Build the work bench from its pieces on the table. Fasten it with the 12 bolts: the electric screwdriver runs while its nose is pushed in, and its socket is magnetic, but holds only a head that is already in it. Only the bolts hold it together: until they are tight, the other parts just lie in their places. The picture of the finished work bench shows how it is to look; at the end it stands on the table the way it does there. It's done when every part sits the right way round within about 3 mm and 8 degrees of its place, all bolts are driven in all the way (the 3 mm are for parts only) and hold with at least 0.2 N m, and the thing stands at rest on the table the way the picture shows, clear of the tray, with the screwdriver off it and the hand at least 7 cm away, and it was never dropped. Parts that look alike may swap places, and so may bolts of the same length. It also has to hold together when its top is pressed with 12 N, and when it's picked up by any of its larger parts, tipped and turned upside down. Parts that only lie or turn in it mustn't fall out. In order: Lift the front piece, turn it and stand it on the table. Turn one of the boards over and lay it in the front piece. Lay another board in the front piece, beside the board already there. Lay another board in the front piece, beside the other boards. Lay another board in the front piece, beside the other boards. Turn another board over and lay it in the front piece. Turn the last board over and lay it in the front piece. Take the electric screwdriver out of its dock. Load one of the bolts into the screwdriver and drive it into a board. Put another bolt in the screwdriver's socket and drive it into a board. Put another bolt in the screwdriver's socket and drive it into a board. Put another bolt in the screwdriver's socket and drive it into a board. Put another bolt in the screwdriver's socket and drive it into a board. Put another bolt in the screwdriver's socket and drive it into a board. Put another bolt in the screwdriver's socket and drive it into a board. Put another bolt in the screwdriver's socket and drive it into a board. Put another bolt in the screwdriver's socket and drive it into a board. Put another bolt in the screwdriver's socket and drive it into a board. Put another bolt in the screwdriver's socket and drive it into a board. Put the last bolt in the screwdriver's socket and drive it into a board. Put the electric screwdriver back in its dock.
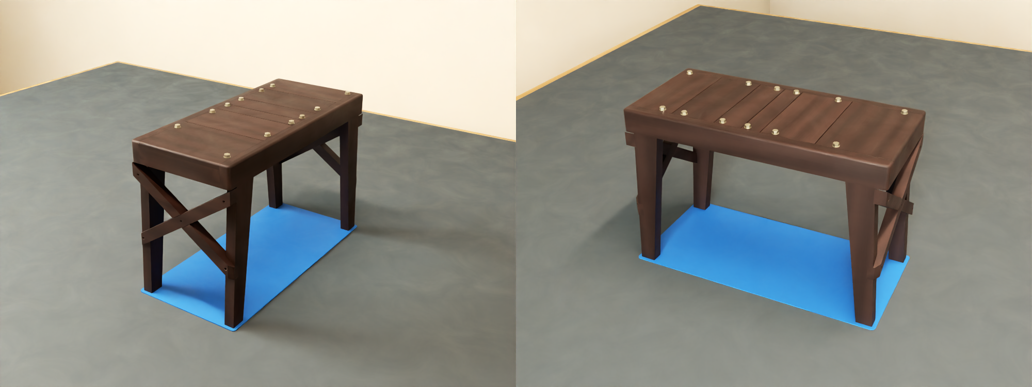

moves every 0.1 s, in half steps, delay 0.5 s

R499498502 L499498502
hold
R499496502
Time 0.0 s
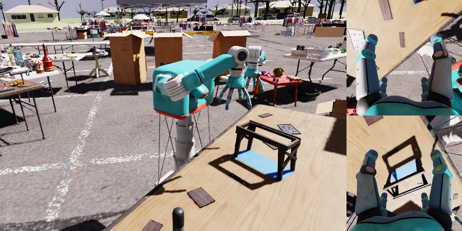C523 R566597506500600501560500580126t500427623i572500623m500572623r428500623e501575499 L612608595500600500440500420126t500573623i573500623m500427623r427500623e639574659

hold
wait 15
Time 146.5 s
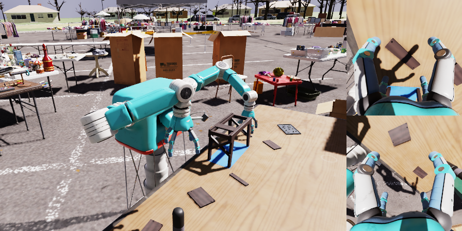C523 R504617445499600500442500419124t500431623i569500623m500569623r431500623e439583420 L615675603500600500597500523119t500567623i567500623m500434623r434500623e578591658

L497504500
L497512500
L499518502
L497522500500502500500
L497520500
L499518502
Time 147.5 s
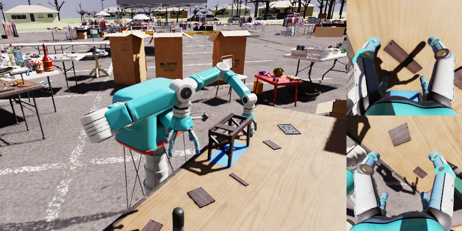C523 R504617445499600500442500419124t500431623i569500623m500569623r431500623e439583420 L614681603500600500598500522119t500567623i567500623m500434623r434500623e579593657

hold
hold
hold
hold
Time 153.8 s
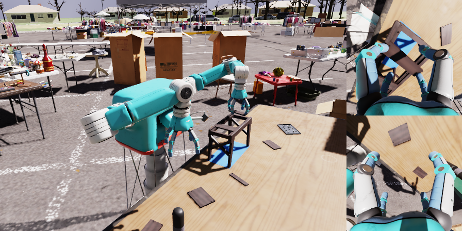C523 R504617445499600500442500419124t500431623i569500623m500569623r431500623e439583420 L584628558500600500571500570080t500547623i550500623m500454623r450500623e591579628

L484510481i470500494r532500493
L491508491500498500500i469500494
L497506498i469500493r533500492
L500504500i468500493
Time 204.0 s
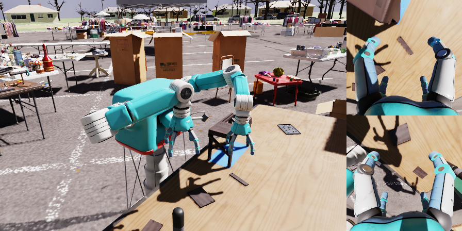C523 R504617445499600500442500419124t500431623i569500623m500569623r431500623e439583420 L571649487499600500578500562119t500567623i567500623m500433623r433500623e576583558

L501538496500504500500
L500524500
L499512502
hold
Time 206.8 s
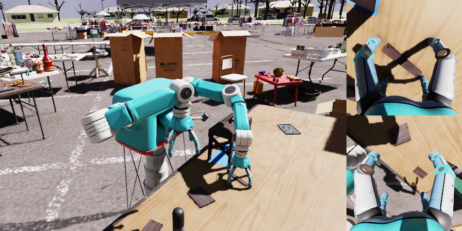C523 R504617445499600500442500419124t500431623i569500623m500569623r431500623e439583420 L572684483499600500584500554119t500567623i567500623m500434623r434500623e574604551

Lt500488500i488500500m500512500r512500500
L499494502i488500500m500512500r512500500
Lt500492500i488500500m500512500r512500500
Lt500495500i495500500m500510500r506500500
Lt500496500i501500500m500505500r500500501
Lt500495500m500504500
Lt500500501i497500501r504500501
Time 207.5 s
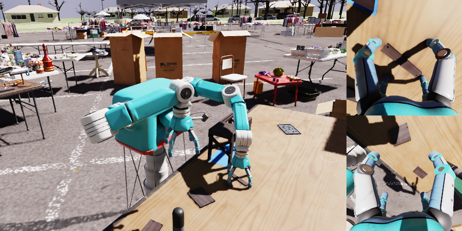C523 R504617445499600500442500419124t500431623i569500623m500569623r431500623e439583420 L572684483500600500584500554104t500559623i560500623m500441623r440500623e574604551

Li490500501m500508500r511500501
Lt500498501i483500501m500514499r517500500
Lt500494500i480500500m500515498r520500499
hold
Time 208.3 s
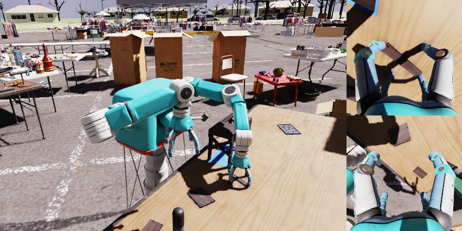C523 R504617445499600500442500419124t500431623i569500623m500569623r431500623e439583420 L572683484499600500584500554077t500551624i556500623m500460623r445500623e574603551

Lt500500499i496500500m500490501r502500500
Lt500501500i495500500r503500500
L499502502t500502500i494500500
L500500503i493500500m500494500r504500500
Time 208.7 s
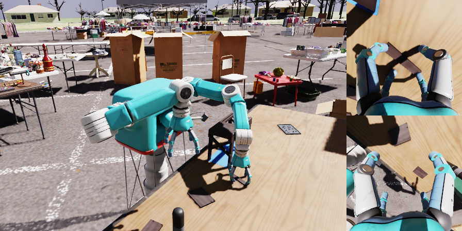C523 R504617445499600500442500419124t500431623i569500623m500569623r431500623e439583420 L572682483500600500584500554071t500549624i551500623m500464622r451500623e574603551

L500494503r505500500
L500488503i492500500
L499478502i491500500r506500500
L497472500r507500500
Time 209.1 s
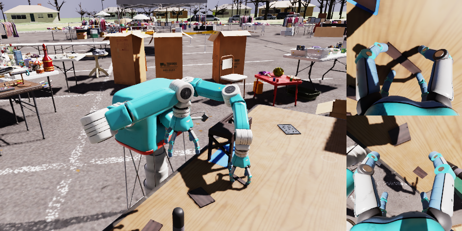C523 R504617445499600500442500419124t500431623i569500623m500569623r431500623e439583420 L572682483500600500584500554076t500546623i551500623m500457623r451500623e574603551

L497476500i490500500r508500500
L499482502r509500500
L499488502i489500500r510500500
Lr511500500
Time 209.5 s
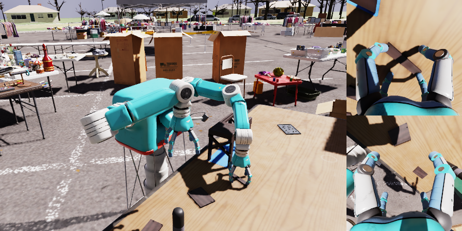C523 R504617445499600500442500419124t500431623i569500623m500569623r431500623e439583420 L573681484499600500584500554079t500546623i550500623m500454623r450500623e574602552

Li489500499
Li488500499r512500500
Lr513500500
Li487500499r514500499
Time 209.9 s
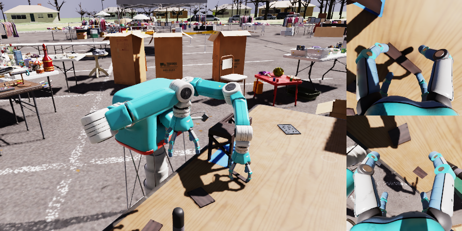C523 R504617445499600500442500419124t500431623i569500623m500569623r431500623e439583420 L572677484500600500584500554079t500546623i550500623m500453623r449500623e575599552

L499494502r515500499
L499486502i486500499
L500474500r516500499
L498460499i485500498r517500498
L497444500r518500498
L499428502
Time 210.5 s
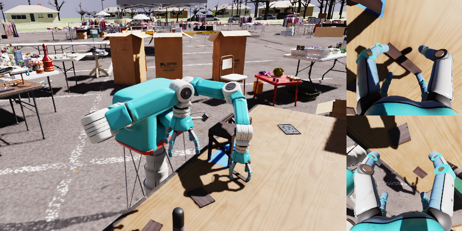C523 R504617445499600500442500419124t500431623i569500623m500569623r431500623e439583420 L572677484500600500584500554079t500546623i549500623m500453623r449500623e575599552

L500418503i484500498r519500498
L499412502i483500498
L499408502i482500498r520500498
L497408500r520500497
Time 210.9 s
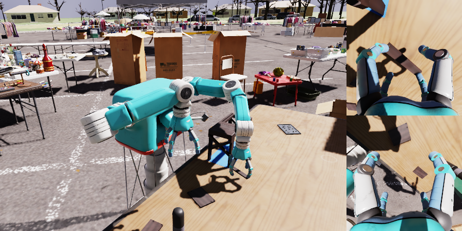C523 R504617445499600500442500419124t500431623i569500623m500569623r431500623e439583420 L572669484500600500584500554079t500546623i550500623m500453623r450500623e575595553

L499414504500498500500i481500498r521500497
L499422512500496500500i480500497
L500436524500494500500r522500497
L501448540500492500500i479500497
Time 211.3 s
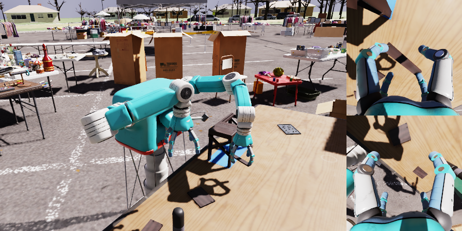C523 R504617445499600500442500419124t500431623i569500623m500569623r431500623e439583420 L572651484500600500584500554079t500546623i550500623m500453623r450500623e574585555

L502462556500490500500i478500497r523500496
L503474571500488500500
L502484583500486500500i477500497r524500496
L504488587500486500500i476500496
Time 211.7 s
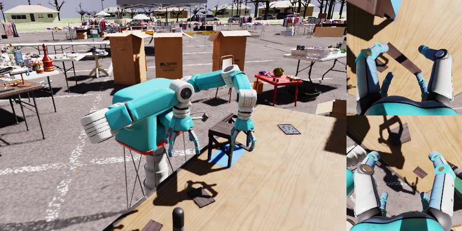C523 R504617445499600501442500419124t500431623i569500623m500569623r431500623e439583420 L572635486500600500583500556079t500546623i550500623m500453623r450500623e574576559

L504488587500486500500r525500496
L504490587502486501500i475500496e517474579
L503492588502486501500i474500496r526500495
L503492588502486501500
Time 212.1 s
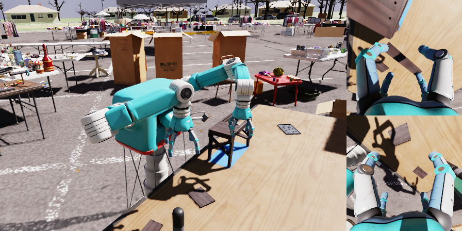C523 R504617445499600501442500419124t500431623i569500623m500569623r431500623e439583420 L573629501500600499578500563079t500546623i550500623m500453623r450500623e580569573

L504492587501486498500i473500495r527500495
L502492583501486498500r528500495
L500496574502488501500i472500495
L501502560502490501500i471500495r529500494
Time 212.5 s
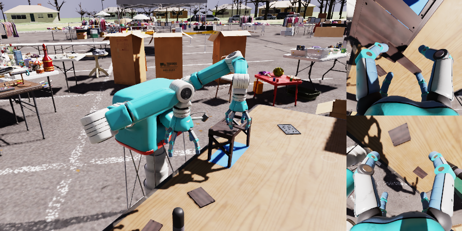C523 R504617445499600501442500419124t500431623i569500623m500569623r431500623e439583420 L574628520500600499570501571079t500546623i550500623m500453623r450500623e584564591

L501508546502492501500i471500494
L500510530i470500494r530500494
L500510517500498500500
L499508509i469500493r531500493
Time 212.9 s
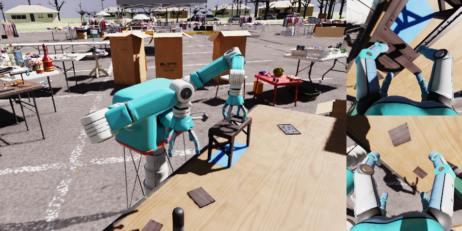C523 R504617445499600501442500419124t500431623i569500623m500569623r431500623e439583420 L574627537500600500563500578079t500546623i550500623m500453623r450500623e586562608

L498504503i468500493
Lr532500493
Li467500493
Lr533500492
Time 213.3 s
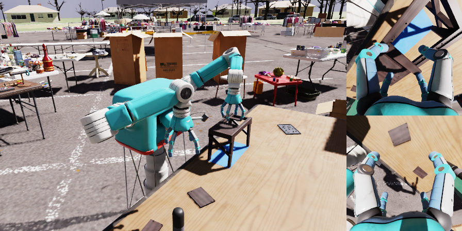C523 R504617445499600500442500419124t500431623i569500623m500569623r431500623e439583420 L574630544500600500560500580079t500546623i550500623m500453623r450500623e586563615

Li466500492
Lr534500492
Li465500492
Li464500491r535500491
hold
Li463500491
Lr536500491
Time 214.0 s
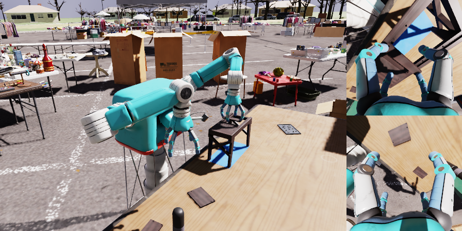C523 R504617445499600500442500419124t500431623i569500623m500569623r431500623e439583420 L574631545500600500560500580079t500546623i550500623m500453623r450500623e586564615

hold
L499498502i462500490
Lr537500491
L500504500500500497500i461500490
L502508501499500494500r537500490
L502512501499500492500r538500490
L499512502499500492500i460500490
L499510502
L499506502r539500490
L496502502i459500489
L495498504
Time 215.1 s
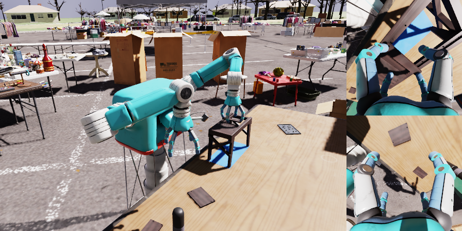C523 R504617445499600500442500419124t500431623i569500623m500569623r431500623e439583420 L575633545502600500560499580079t500546623i550500623m500453623r450500623e586564615

L496498502502500501500
L497498500503500502500r540500489
L498500499504500505500
L500500500504500505500
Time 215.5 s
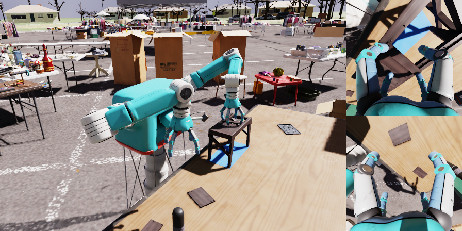C523 R504617445499600500442500419124t500431623i569500623m500569623r431500623e439583420 L575635545505600499560497580079t500546623i550500623m500453623r450500623e587564614

L500500500
L500498500502500501500
L498498499
Lt500507500i465500493m500493500r535500493
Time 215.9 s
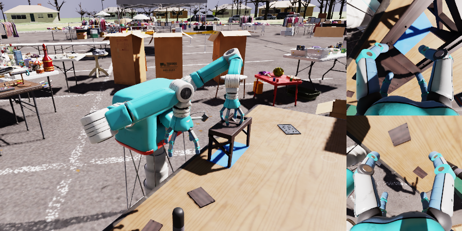C523 R504617445499600500442500419124t500431623i569500623m500569623r431500623e439583420 L574636545504600501560497580079t500546623i550500623m500453623r450500623e587565613

L499498502t500515500i472500498m500483500r527500498
Lt500514500i474500499m500480499r525500499
Li477500499m500482498r519500500
Li511500501m500494499r487500501
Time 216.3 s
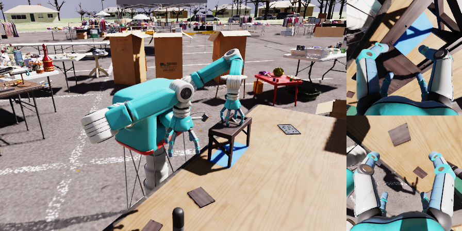C523 R504617445499600500442500419124t500431623i569500623m500569623r431500623e439583420 L574636545502600502560497580079t500546623i550500623m500453623r450500623e587565612

Li529500501m500501500r471500501
Li531500500m500504501r469500500
Li525500498r477500498
Lr489500498
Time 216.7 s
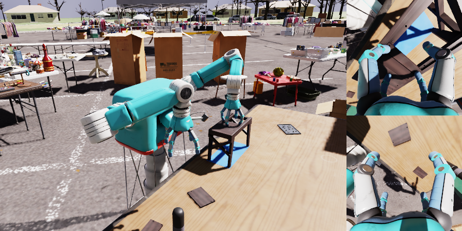C523 R504617445499600500442500419124t500431623i569500623m500569623r431500623e439583420 L574636545502600502560497580108t500560623i531500623m500438623r469500623e587565612

Li505500499r497500499
Lm500502500
Li499500500
hold
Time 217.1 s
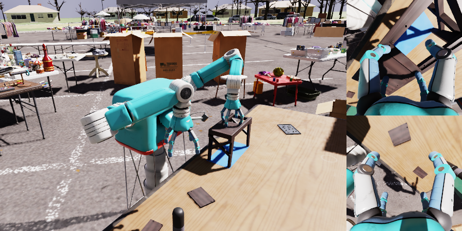C523 R504617445499600500442500419124t500431623i569500623m500569623r431500623e439583420 L574636545502600502560497580111t500561623i554500625m500437623r444500625e587565612

Li499500500
hold
hold
hold
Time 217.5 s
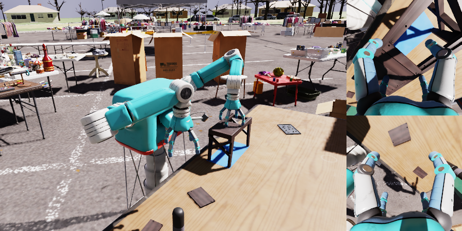C523 R504617445499600500442500419124t500431623i569500623m500569623r431500623e439583420 L574636545502600502560497580110t500561623i563500623m500438623r438500623e587565612

Lm500501501
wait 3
Lt500502500i501500500m500499500r499500500
L499492502
L500484500t500503500i503500500m500498500r497500500
L500472500t500504500i505500500m500495500r495500500
L499462502t500502500i502500500m500497500r498500500
L497464500t500504500i504500500m500495500r496500500
L497474500
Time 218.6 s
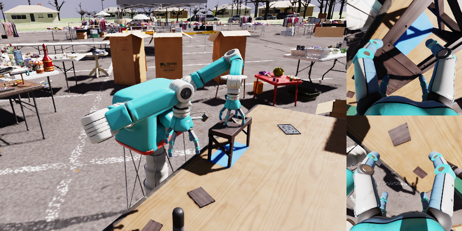C523 R504617445499600500442500419124t500431623i569500623m500569623r431500623e439583420 L574636545502600502560497580111t500563623i562500623m500438624r438500623e587565613

L499486502t500502500
hold
hold
hold
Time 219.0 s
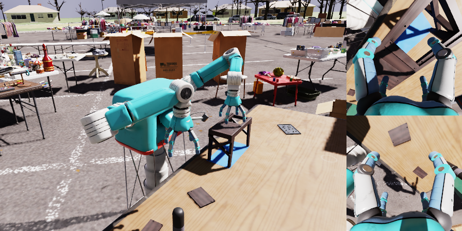C523 R504617445499600500442500419124t500431623i569500623m500569623r431500623e439583420 L574630545502600502560497580119t500567623i566500623m500434623r434500623e586563614

hold
hold
hold
hold
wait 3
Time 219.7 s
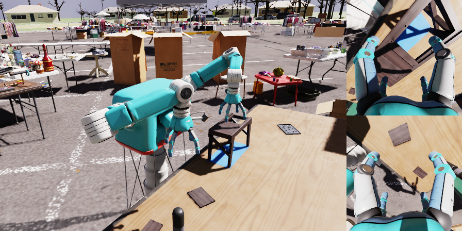C523 R504617445499600500442500419124t500431623i569500623m500569623r431500623e439583420 L574628545502600502560497580124t500569623i569500623m500431623r431500623e586563614

hold
hold
hold
hold
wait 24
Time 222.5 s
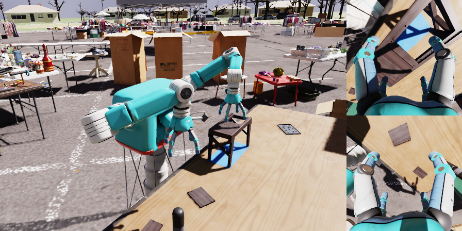C523 R504617445499600500442500419124t500431623i569500623m500569623r431500623e439583420 L574628545502600502560497580124t500569623i569500623m500431623r431500623e586563614

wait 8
R497498500500502500500 L500494503
R494504495500506500500 L504492508
R488512489500512500500 L513486517499500502500
R482522484500520500500 L520478530
R476534475500530500500t500501500i499500500m500499500r501500500 L529470541497500500500
R468548466500540500500 L538464550497500500500
R462556460500546500500 L540462551e485502561
R459558458498548499500 L536464549499500502500
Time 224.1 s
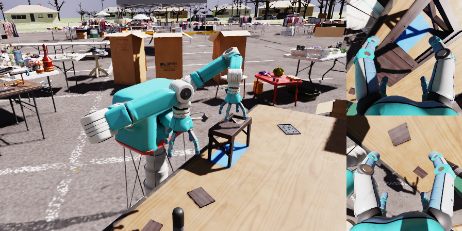C523 R503618444499600501439500421124t500431623i569500623m500569623r431500623e437584420 L575628546502600502560497580124t500569623i569500623m500431623r431500623e586563616

R459558458498550499500t500501500i499500500r501500500 L529470538
R459560458500550500500 L520480527
R459562458500550500500m500499500 L511488515
R461562459500550500500 L504492505
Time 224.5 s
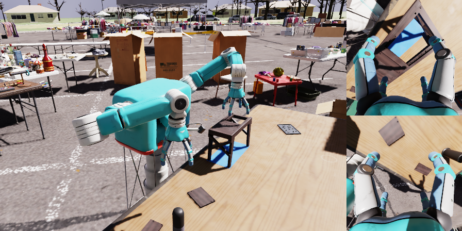C523 R497627438499600501421500438122t500432623i568500623m500568623r432500623e427586420 L583622555501600501560499580124t500569623i569500623m500431623r431500623e583564629

R461558459500550500500
R462558457500552500500
R463560456499550502500
R462560457497548500500
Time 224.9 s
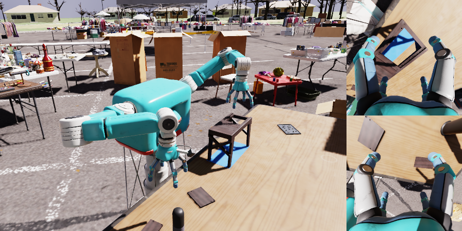C523 R489641428499600501404500472121t500433623i567500623m500567623r433500623e416588423 L588617562500600500560500580124t500569623i569500623m500431623r431500623e582565635

R462560460498546499500
R468556466500540500500
R474552474500532500500
R483542483498522499500
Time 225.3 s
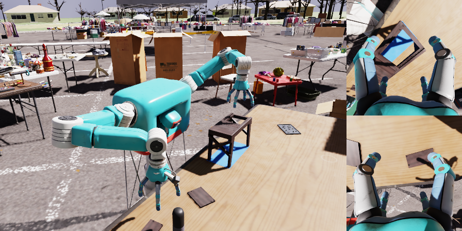C523 R481655419499600501401499510120t500433623i567500623m500566623r433500623e409590425 L588617563500600500560500580124t500569623i569500623m500431623r431500623e582565635

R490530490498514499500
R495516496500506500500
R498508499
hold
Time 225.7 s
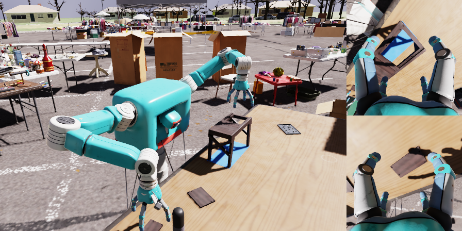C523 R474668411499600501409499542120t500433623i567500623m500566623r433500623e407592425 L588617563500600500560500580124t500569623i569500623m500431623r431500623e582565635

R499498502
hold
hold
hold
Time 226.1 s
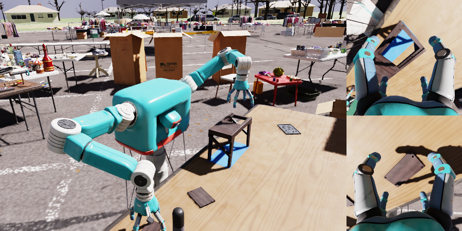C523 R472675409500600501413499550120t500433623i567500623m500566623r433500623e407593425 L588617563500600500560500580124t500569623i569500623m500431623r431500623e582565635

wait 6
R499498502
R500504503
R499510504e507498498
R501518506
R502520507
R499522504
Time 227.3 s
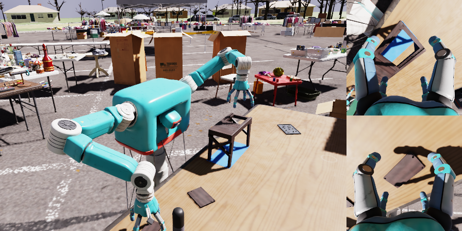C523 R472675409500600501413499549120t500433623i567500623m500566623r433500623e407593425 L588617563500600500560500580124t500569623i569500623m500431623r431500623e582565635

R499520502
R500514500
R500508500
R500504500
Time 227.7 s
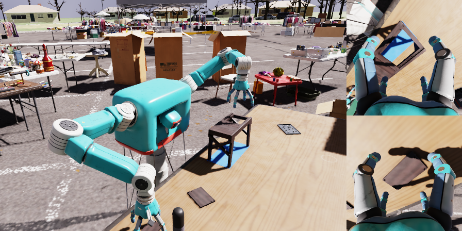C523 R472680410499600501413499549120t500433623i567500623m500566623r433500623e409594424 L588617563500600500560500580124t500569623i569500623m500431623r431500623e582565635

hold
R499500502
hold
hold
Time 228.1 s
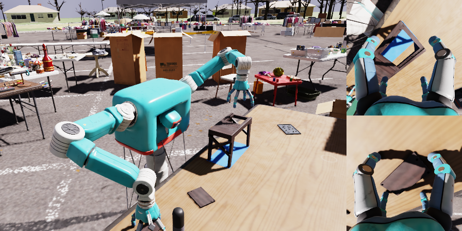C523 R472683410499600501413499549120t500433623i567500623m500566623r433500623e410596423 L588617563500600500560500580124t500569623i569500623m500431623r431500623e582565635

hold
Rt500502500i497500500m500497500r503500500
R499496502t500511500i489500500m500489500r511500500
R499492502t500512500i487500500m500488500r513500500
R500490500t500511500i487500500m500488500r512500500
R500492500t500506500i488500500m500488500r512500500 L499496502
Rt500504500i501500500m500495500r499500500
Rt500504500m500495500
Rt500506500m500497500
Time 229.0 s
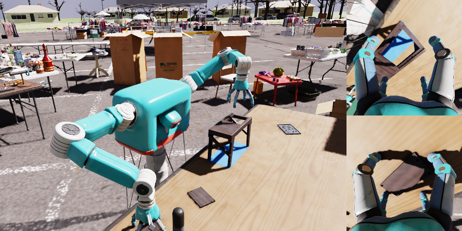C523 R472683410500600500413499549109t500438623i561500623m500561623r439500623e409596423 L588617563500600500560500580124t500569623i569500623m500431623r431500623e582565635

Rt500497500i492500500m500495500r508500500
Rt500499500i486500500m500491499r514500500
Rt500500501i485500500m500490499r515500500
Rt500505500i485500500m500492499r514500500
